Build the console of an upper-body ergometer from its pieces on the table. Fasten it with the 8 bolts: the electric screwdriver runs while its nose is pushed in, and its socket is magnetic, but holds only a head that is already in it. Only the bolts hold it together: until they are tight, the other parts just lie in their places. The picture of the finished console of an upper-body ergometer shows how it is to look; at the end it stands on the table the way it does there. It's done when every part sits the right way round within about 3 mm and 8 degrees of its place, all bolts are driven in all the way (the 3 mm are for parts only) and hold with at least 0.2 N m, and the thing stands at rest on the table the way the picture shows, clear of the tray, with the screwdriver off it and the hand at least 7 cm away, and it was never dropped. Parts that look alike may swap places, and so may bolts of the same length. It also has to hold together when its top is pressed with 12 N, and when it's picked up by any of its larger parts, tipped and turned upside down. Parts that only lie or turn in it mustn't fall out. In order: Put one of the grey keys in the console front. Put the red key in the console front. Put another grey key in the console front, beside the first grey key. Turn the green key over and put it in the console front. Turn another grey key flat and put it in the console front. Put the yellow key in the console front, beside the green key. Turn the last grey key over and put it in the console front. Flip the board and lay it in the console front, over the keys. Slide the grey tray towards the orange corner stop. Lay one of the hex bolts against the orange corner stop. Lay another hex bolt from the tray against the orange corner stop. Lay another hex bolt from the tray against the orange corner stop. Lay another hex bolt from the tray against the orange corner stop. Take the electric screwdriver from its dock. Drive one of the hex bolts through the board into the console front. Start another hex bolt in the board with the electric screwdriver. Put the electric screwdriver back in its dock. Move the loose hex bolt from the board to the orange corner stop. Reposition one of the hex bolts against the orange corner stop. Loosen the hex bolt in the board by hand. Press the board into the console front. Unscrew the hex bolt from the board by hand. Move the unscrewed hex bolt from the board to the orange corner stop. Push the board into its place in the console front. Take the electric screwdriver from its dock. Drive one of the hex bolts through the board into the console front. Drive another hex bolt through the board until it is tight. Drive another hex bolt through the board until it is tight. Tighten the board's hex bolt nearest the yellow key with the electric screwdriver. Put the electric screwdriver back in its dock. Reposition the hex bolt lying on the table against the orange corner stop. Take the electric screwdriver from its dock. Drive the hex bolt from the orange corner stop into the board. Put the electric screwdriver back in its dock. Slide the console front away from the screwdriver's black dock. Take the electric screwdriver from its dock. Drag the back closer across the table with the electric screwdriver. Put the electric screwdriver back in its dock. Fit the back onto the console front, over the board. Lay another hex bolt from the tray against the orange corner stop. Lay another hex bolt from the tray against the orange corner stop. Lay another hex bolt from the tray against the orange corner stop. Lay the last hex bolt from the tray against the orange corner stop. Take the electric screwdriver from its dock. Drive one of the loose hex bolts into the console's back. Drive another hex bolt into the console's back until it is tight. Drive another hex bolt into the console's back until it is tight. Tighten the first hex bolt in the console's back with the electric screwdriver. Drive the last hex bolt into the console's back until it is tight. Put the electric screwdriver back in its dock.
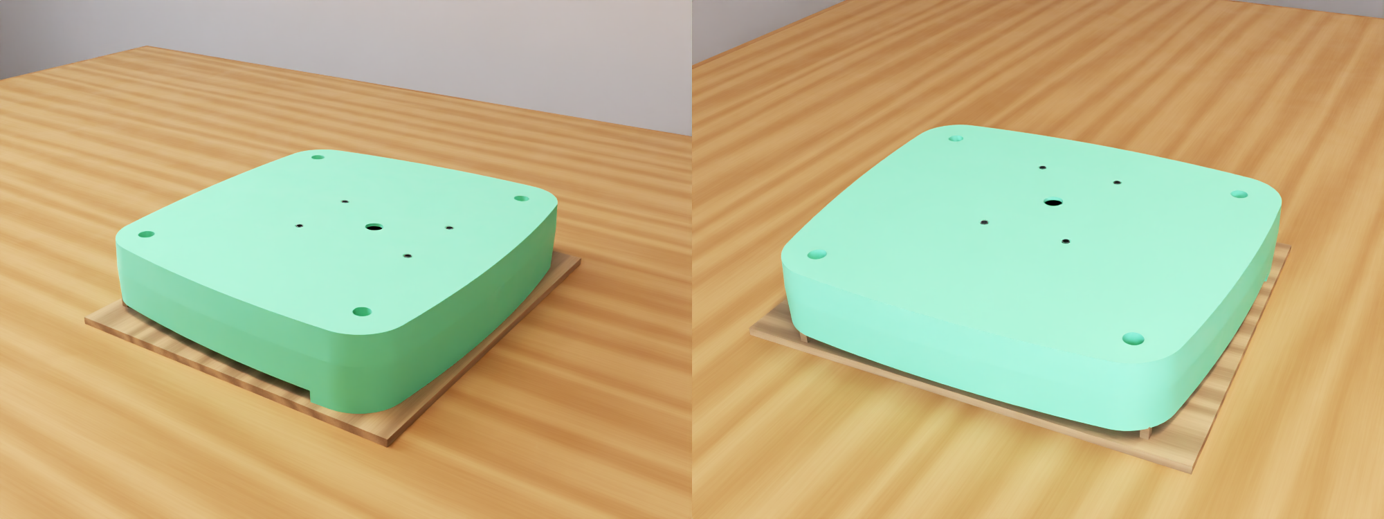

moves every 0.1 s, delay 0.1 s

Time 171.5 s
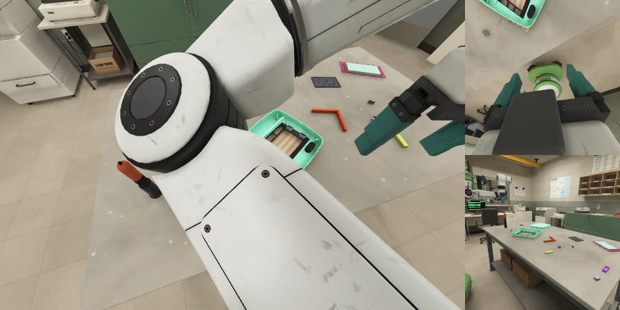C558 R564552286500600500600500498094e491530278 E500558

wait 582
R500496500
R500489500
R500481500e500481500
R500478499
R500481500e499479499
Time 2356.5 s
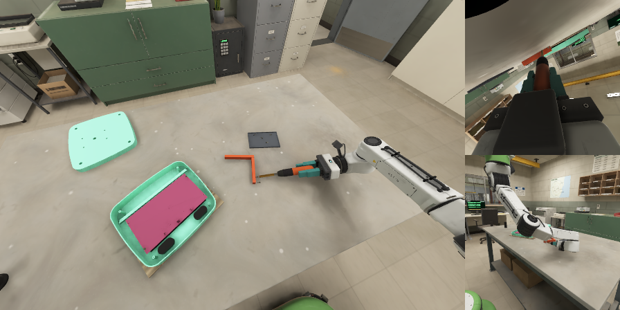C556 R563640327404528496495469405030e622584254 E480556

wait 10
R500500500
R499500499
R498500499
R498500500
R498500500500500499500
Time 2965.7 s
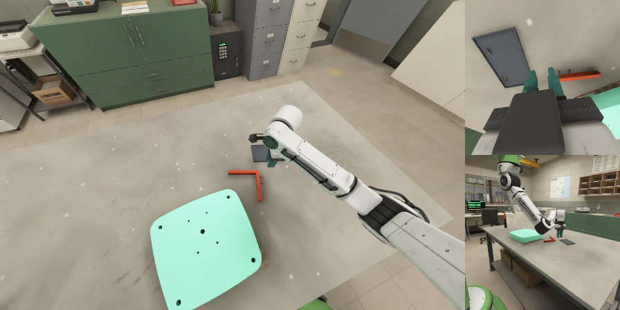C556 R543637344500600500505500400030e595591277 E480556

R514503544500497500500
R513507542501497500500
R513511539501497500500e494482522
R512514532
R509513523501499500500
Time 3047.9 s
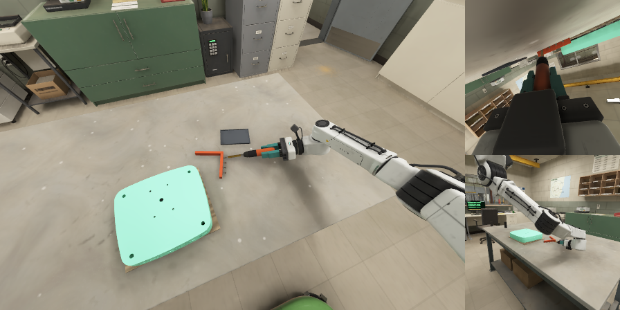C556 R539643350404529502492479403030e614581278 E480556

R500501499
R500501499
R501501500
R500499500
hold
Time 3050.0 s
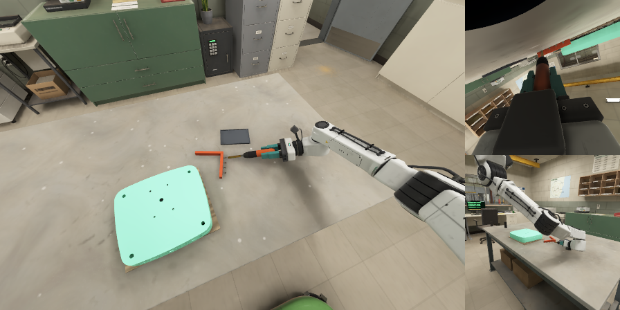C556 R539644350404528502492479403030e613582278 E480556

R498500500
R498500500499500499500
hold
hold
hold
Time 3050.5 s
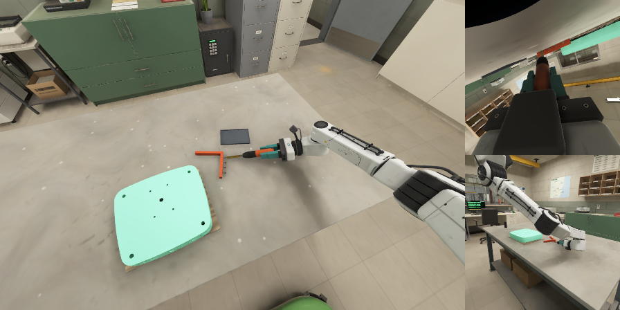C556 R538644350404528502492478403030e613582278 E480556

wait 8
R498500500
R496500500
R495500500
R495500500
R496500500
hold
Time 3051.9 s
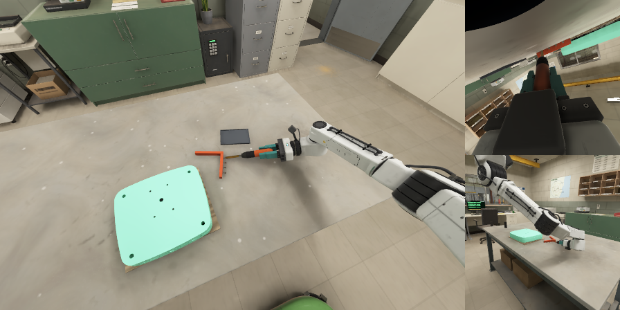C556 R536644350404528502492478403030e612582279 E480556

hold
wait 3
R500499499
R503498499
R508497499
R514496500
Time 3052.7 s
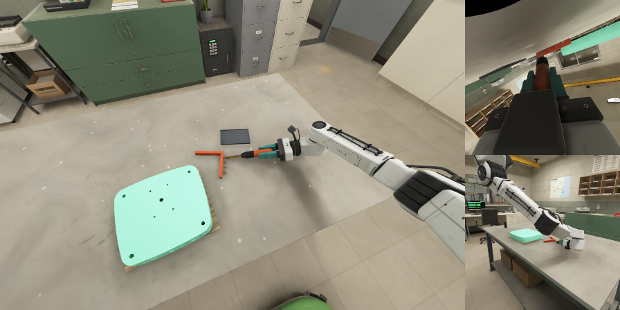C556 R537643349404529502492478403030e614582278 E480556

R516495500
R516494501
R514495500
R509496500
hold
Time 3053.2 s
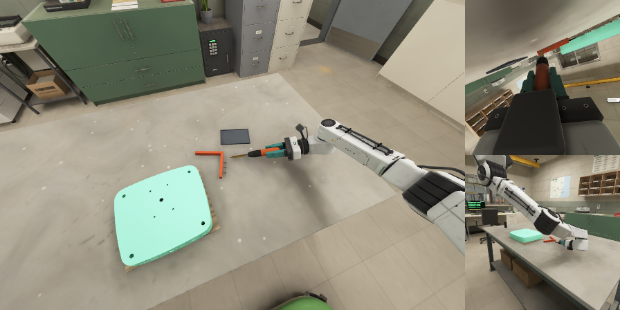C556 R544641349404529502491478403030e616580277 E480556

hold
hold
hold
hold
hold
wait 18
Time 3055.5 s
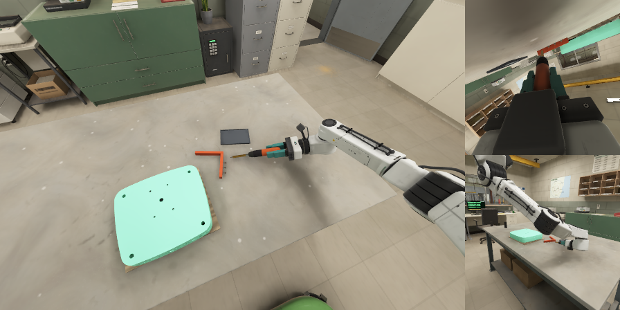C556 R544641349404529502491478403030e616580277 E480556

hold
hold
hold
hold
hold
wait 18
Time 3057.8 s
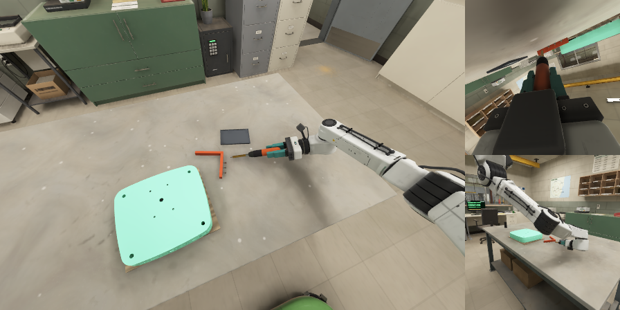C556 R544641349404529502491478403030e616580277 E480556

hold
hold
hold
hold
hold
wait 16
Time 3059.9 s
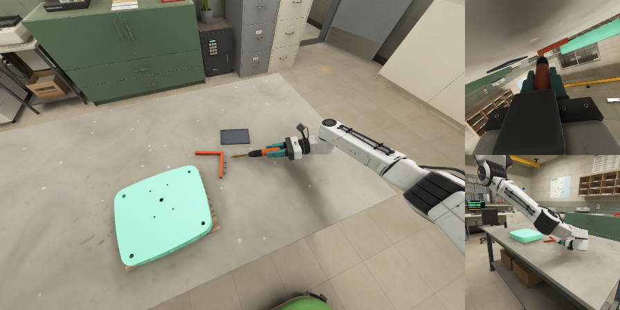C556 R544641349404529502491478403030e616580277 E480556

hold
hold
hold
hold
hold
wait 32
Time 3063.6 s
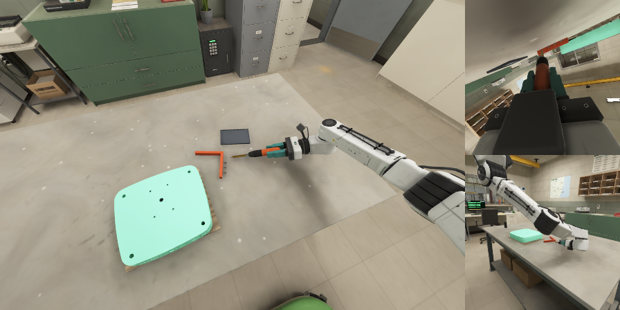C556 R544641349404529502491478403030e616580277 E480556

hold
hold
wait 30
R500493500
R499481500
R495469500500497499500e514481503
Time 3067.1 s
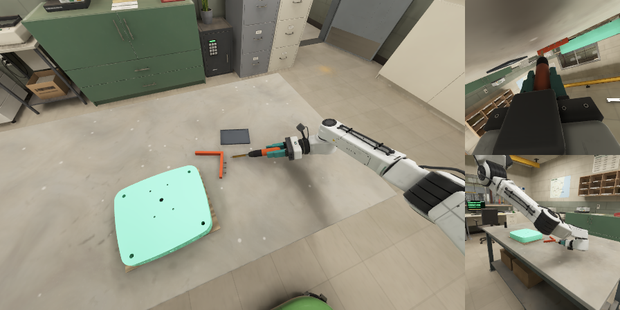C556 R544640349404529502491478403030e618579276 E480556

R487462499500494497500
R479458499500491495500
R475457498499489493500e503462523
R473458498499488492500
R471462498499487492500
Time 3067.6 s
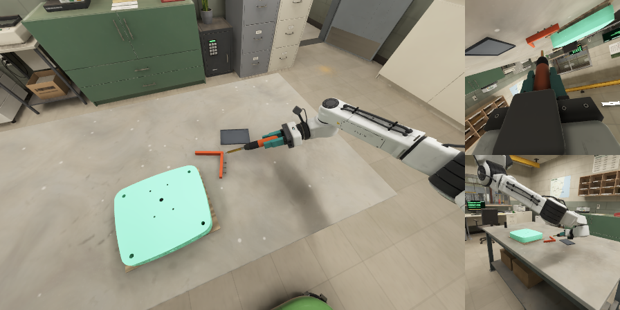C556 R536622349408537490501478402030e622566283 E480556

R467467498500487491500
R463471498501486489500e474462534
R460480497501485488500
R458490497502485488500
R457495496503486488500
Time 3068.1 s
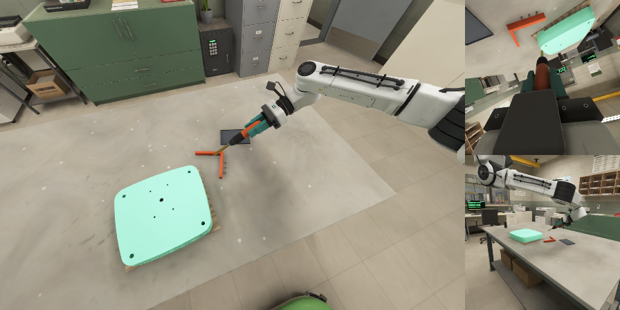C556 R516606347424556467523475406030e606545303 E480556

R456493494504486488500e450476527
R455490494504486488500
R455488493505486488500
R455488492506487489500
R455487491506488490500
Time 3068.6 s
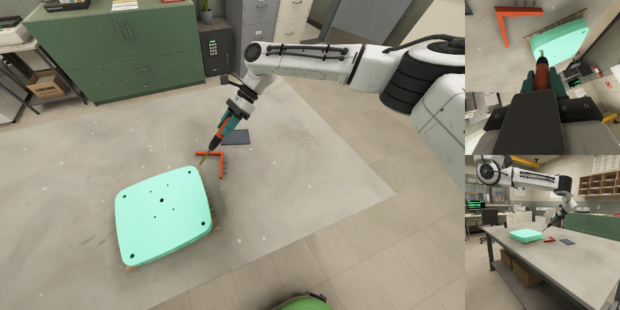C556 R488603345446572455540475412030e577535313 E480556

R455488490507489490500e445480507
R455489489507489490500
R455490487508490491500
R456492486508491492500
R457491486509491493500e449487493
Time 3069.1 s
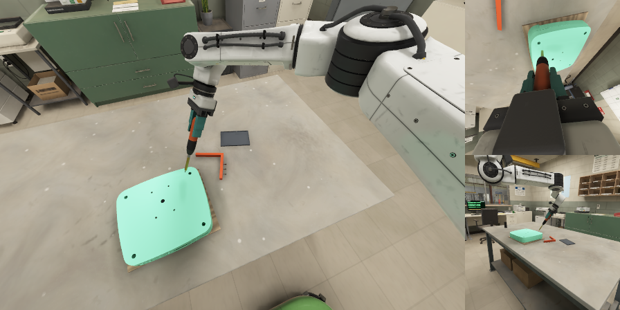C557 R465601336473586458554478419030e546528313 E480556

R457492484509491494500
R456493481509491494500
R456492480509492495500
R456496478509493495500e451493481
R457496476509493496500
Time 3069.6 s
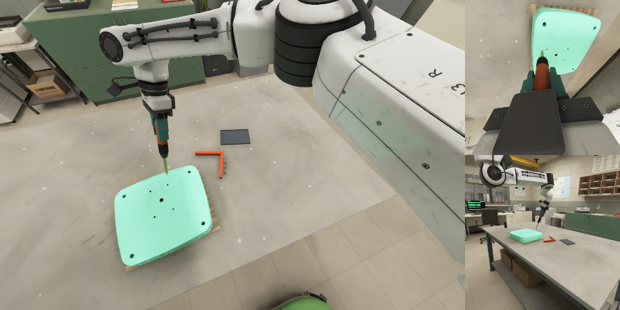C556 R447594329489595470564484425030e526520308 E480556

R458496474509493497500
R460496473509493497500
R462499471509494498500e461496476
R462500469510494499500
R464500468510495499500
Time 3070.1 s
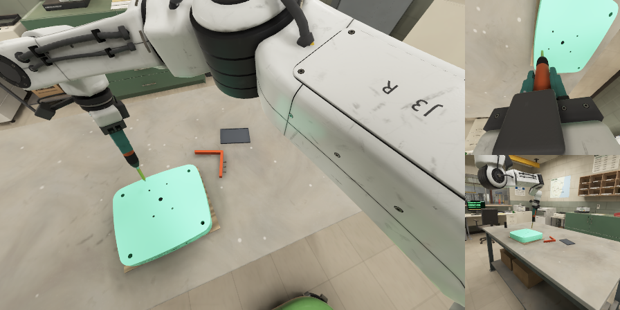C556 R425592315497599485572492431030e505516296 E480556

R466502467509495499500
R471503472507495500500
R478502479505496500500e478502480
R486500488503498500500
hold
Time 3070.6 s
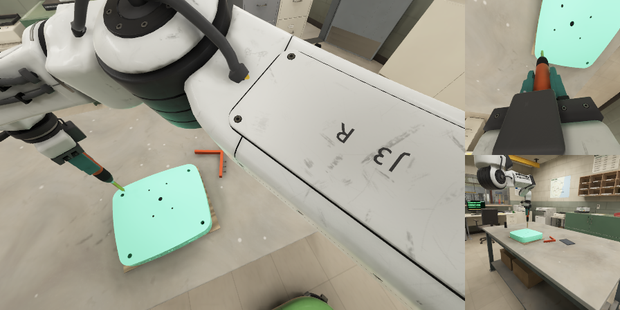C556 R404593303499600498576499435030e487518286 E480556

hold
hold
hold
R500499499
hold
hold
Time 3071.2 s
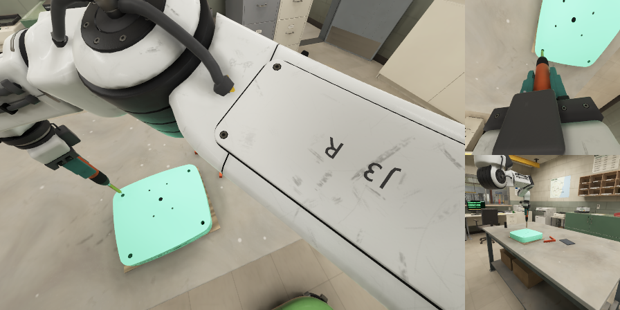C556 R410593301499600499577500437030e493518284 E480556

hold
hold
hold
hold
hold
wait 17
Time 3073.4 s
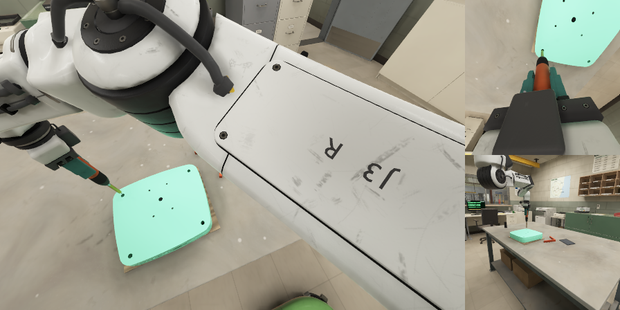C556 R410593301499600499577500437030e493518284 E480556

hold
hold
hold
hold
hold
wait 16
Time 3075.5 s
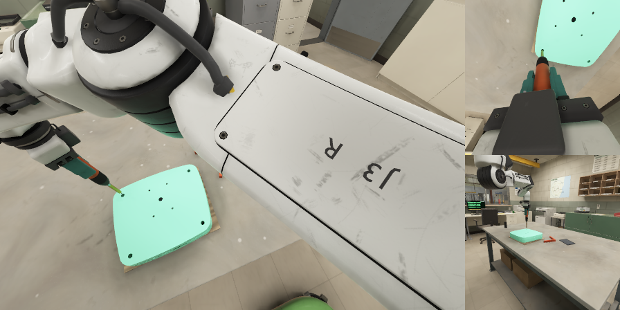C556 R410593301499600499577500437030e493518284 E480556

hold
hold
hold
hold
hold
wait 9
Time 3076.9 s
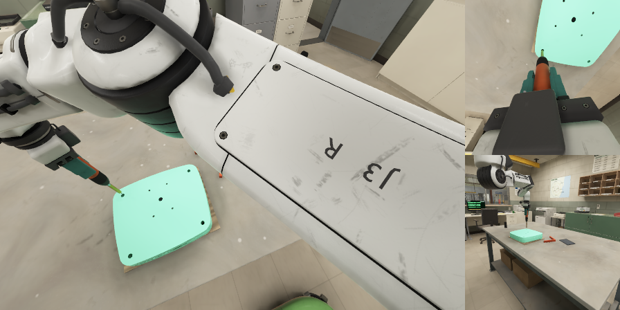C556 R410593301499600499577500437030e493518284 E480556

hold
hold
hold
hold
hold
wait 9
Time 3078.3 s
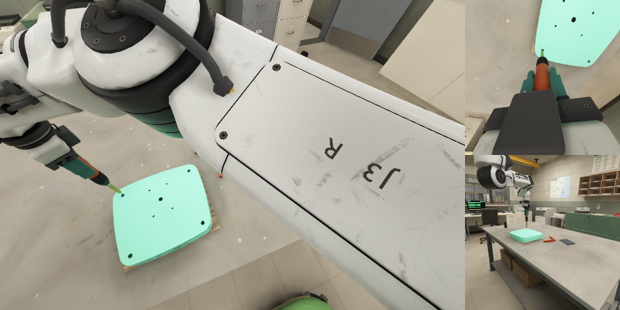C556 R410593301499600499577500437030e493518284 E480556

hold
hold
hold
hold
hold
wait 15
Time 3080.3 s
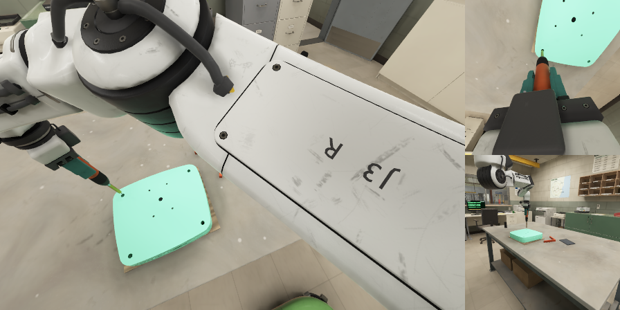C556 R410593301499600499577500437030e493518284 E480556

hold
hold
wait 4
R499503499501500499500
R498508497
R498511496
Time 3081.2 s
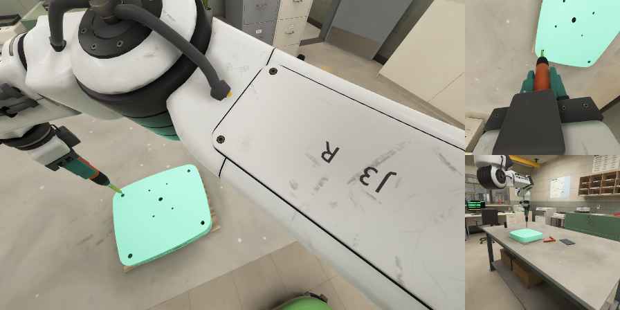C556 R409594300500600499577500437030e492518284 E480556

R500510499
R500506500
hold
hold
hold
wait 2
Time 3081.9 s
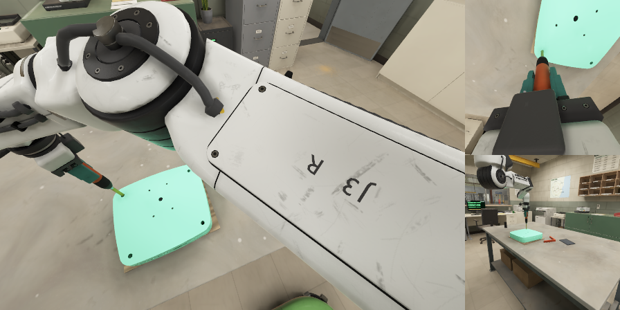C556 R409598300500600499577500437030e491521283 E480556

hold
hold
hold
hold
hold
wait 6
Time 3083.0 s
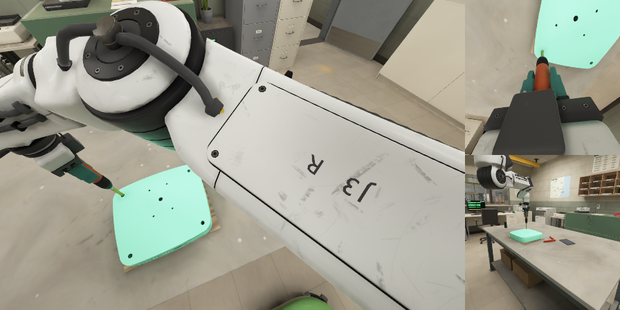C556 R409598300500600499577500437030e491521283 E480556

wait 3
R500500499
R500501499
R500502500
R500501500
R500501500
R500501499
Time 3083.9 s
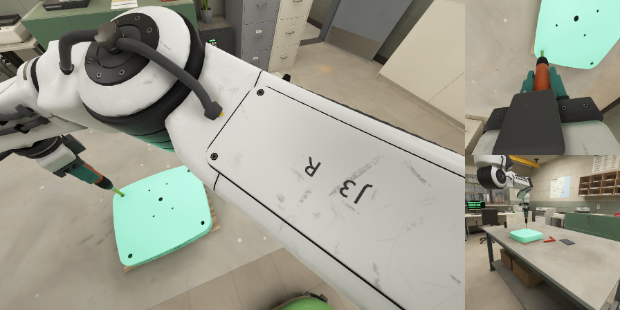C556 R409599300500600499577500437030e491522283 E480556

R501501500
R501501499
R500501500
R500501500
R500501500
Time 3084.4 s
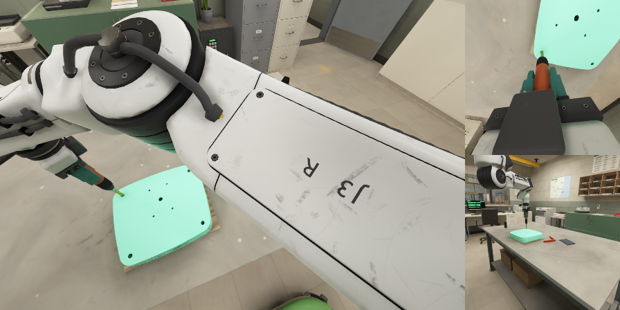C556 R409601300500600499577500437030e491523283 E480556

R500501500
R500502500
hold
R500501499
R501501499
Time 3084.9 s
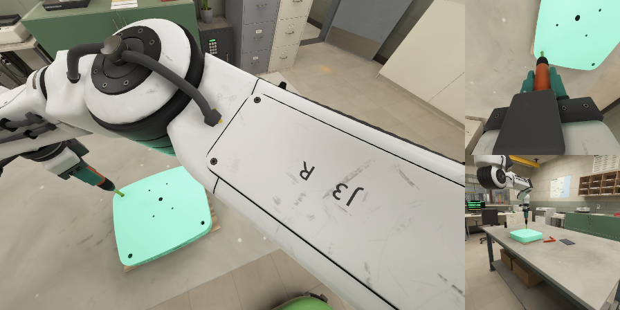C556 R409602300500600499577500437030e491524283 E480556

R501501500
R500499500
R500499500
hold
hold
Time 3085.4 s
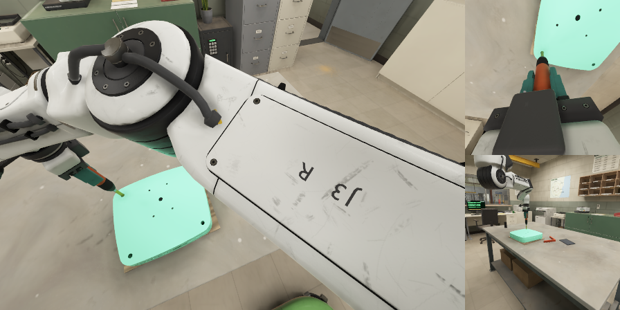C556 R409602300500600499577500437030e491524283 E480556

hold
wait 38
R501499499
R502500498
R502500497
hold
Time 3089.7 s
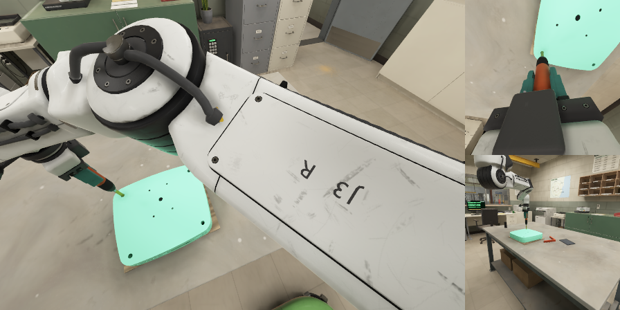C556 R409602299499600500577501437030e492523284 E480556

R500500500
R500500503
R500500504
hold
R499500500
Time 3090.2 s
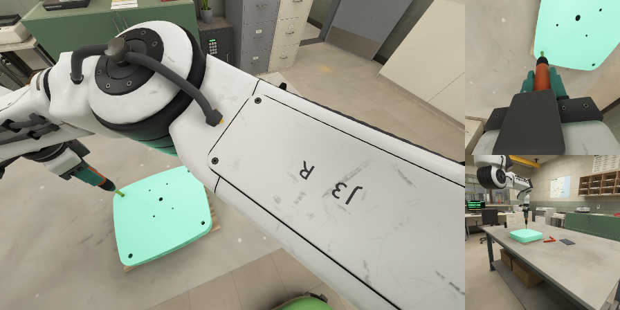C556 R409603300500600499577500437030e491524283 E480556

R499500497
R499500496
R499500497
R500500499
R502500501
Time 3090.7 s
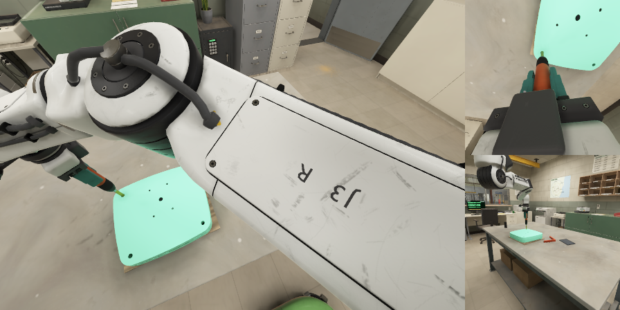C556 R409603299500600500577500437030e491524282 E480556

R504500503
hold
R501500501
R497501499
R496501498
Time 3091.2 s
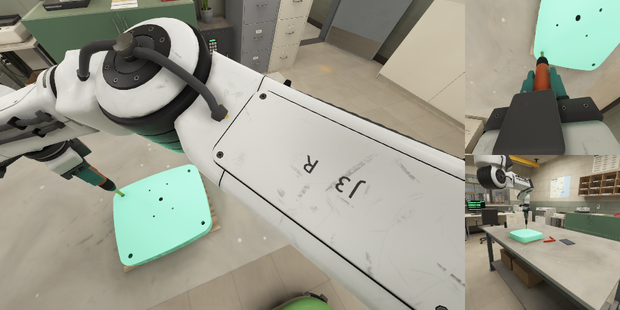C556 R409603300499600499577500437030e491524283 E480556

R497501498
R500501499
R503501499
R504501500
hold
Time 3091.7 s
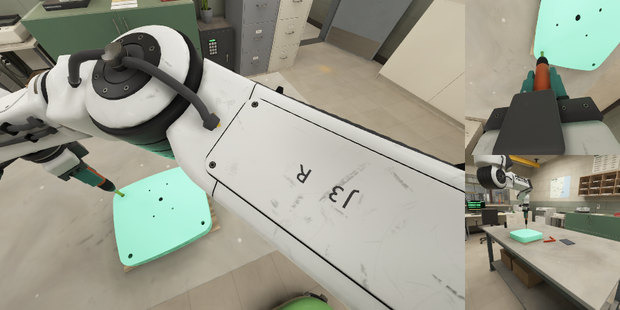C556 R409603299500600500577500437030e491524283 E480556

R501501500
R498501501
R496501502
hold
R499501500
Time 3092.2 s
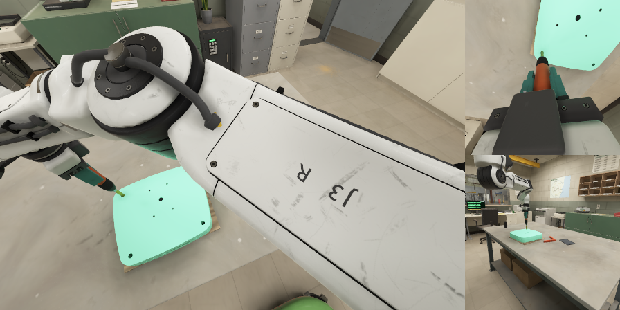C556 R409603300500600499577499437030e490525282 E480556

R501501499
R501500499
R501500499
hold
R501500500
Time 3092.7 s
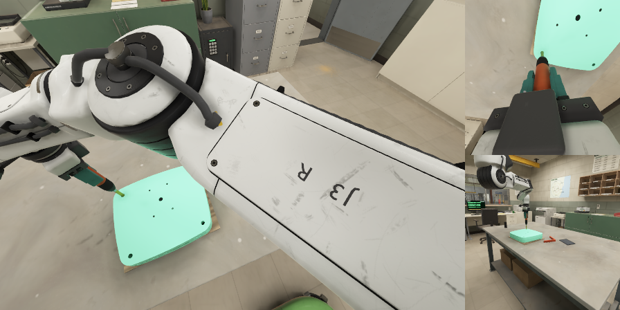C556 R409603300500600500577500437030e491525283 E480556

hold
hold
hold
hold
hold
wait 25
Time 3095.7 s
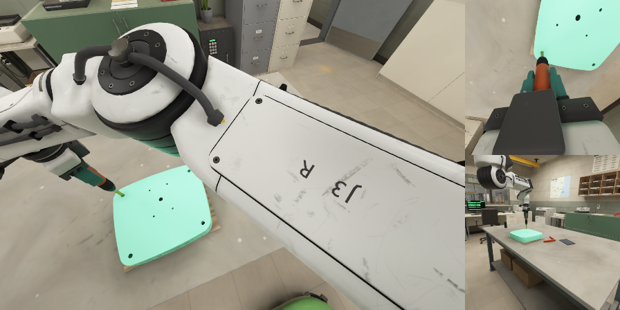C556 R409603300500600499577500437030e491524283 E480556

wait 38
R500501500
R500502500
R500503500
R500503499
R500503499
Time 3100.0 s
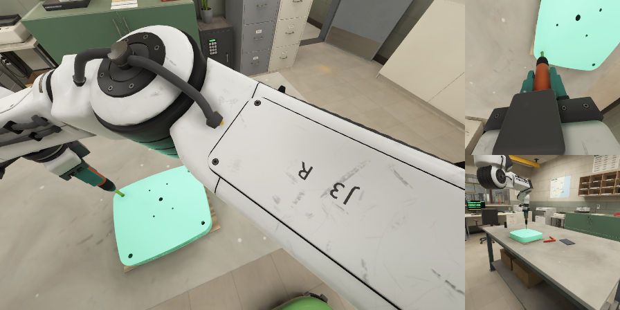C556 R409603300500600499577500437030e491525283 E480556

R500504500
R500504500
hold
hold
hold
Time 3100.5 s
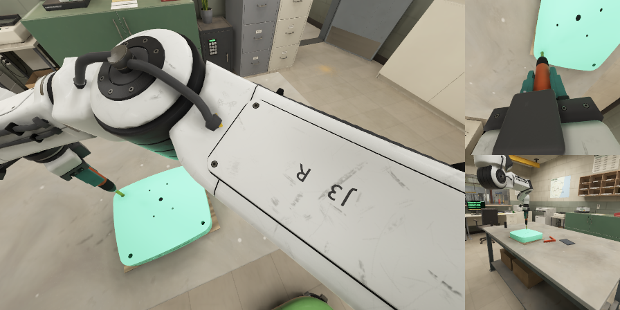C556 R409603300500600499577500437030e491525283 E480556

hold
hold
hold
hold
hold
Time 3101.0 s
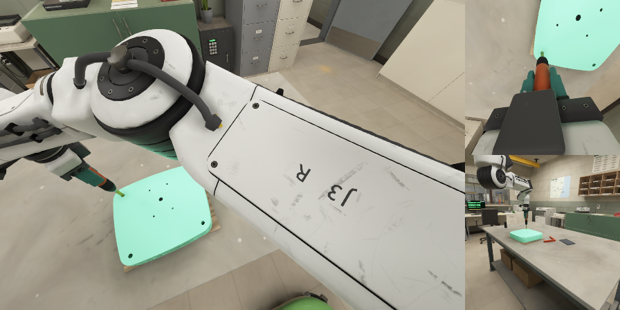C556 R409603300500600499577500437030e491525283 E480556

hold
hold
hold
hold
hold
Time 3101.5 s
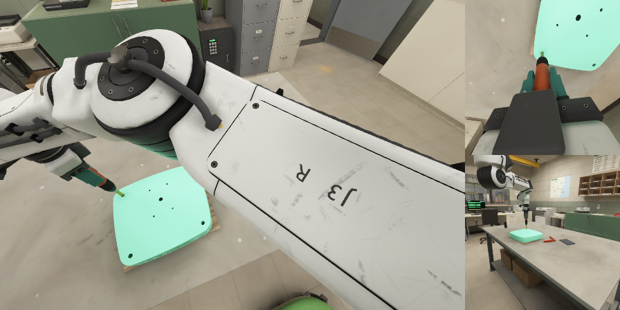C556 R409603300500600499577500437030e491525283 E480556

hold
hold
hold
hold
hold
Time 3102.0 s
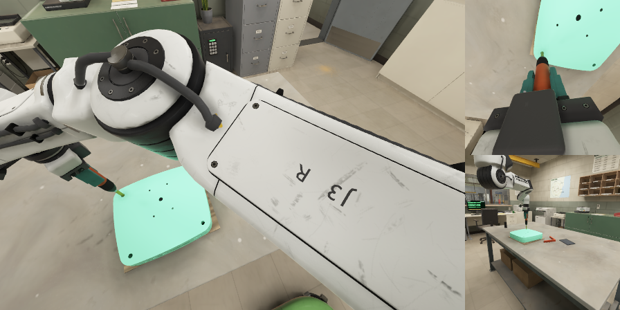C556 R409603300500600499577500437030e491525283 E480556

hold
hold
hold
hold
hold
